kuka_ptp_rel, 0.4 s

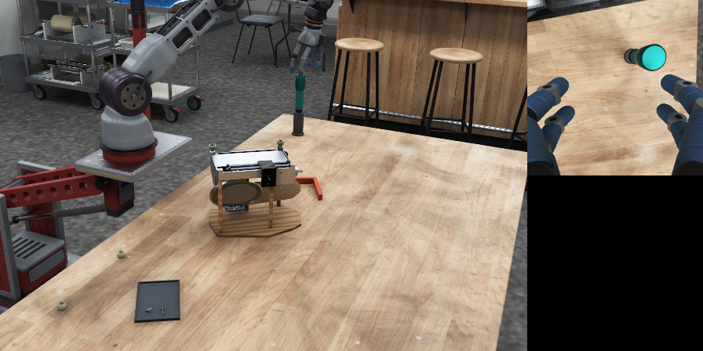R joints -58 46 56 9 82 -26, 632 605 277, -17 2 -99, 14 99 0, 99, tips 18 -58 147, 18 58 147, -18 58 147, -18 -58 147. Torso joints 380. Base. Camera 1390 -1491 825, -36 84 -40, 91 41 2

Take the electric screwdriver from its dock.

PTP_REL {A1 -6.11, A2 3.42, A3 -6.43, A4 -6.93, A5 0.01, A6 1.16}
GRIP(99.5)
